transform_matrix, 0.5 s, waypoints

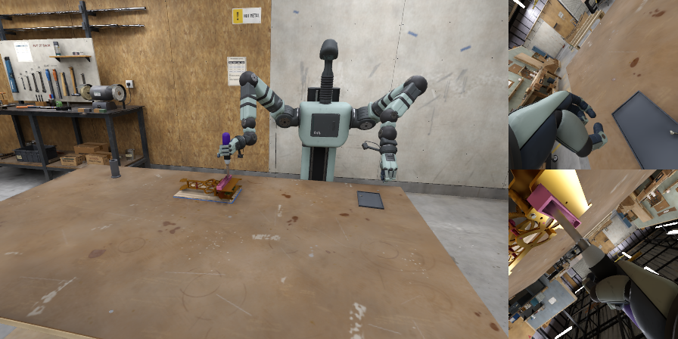R 493 -499 187, 34 -94 -7, 94 34 -4, 0, tips 29 53 87, 17 30 59, 5 30 58, -7 27 53. L 525 208 97, 0 0 -100, -100 2 0, 5, tips 15 -26 90, 15 -52 91, 6 -37 62, -8 -34 55. Base. Camera 1618 -159 526, -93 -14 -34, -14 99 0
right matrix: -0.063 0.938 0.340 0.493 0.055 0.343 -0.938 -0.499 -0.997 -0.041 -0.073 0.187; gripper: 0.000; thumb: 0.029 0.053 0.087; index: 0.017 0.030 0.059; middle: 0.005 0.030 0.058; ring: -0.007 0.027 0.053
left matrix: -0.018 -1.000 -0.002 0.525 -1.000 0.018 -0.002 0.208 0.002 0.002 -1.000 0.097; gripper: 0.005; thumb: 0.015 -0.026 0.090; index: 0.015 -0.052 0.091; middle: 0.006 -0.037 0.062; ring: -0.008 -0.034 0.055
base: 0.000 0.000 0.000

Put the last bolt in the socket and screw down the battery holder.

right matrix: -0.049 0.919 0.392 0.498 0.177 0.394 -0.902 -0.463 -0.983 0.026 -0.182 0.239; thumb: 0.029 0.055 0.086; index: 0.018 0.038 0.047; middle: 0.006 0.037 0.047; ring: -0.009 0.037 0.046
left matrix: -0.159 -0.987 -0.005 0.513 -0.985 0.159 -0.066 0.195 0.066 -0.005 -0.998 0.084; middle: 0.006 -0.037 0.061; ring: -0.008 -0.034 0.056
